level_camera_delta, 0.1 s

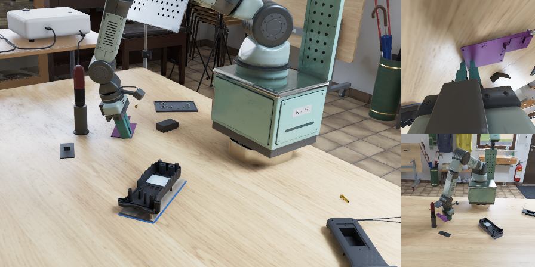R -191 626 1389, 27 95 15, 8 -18 98, 10. Camera 1405, 2 40 91, 100 -6 0

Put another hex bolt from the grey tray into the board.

R500495500
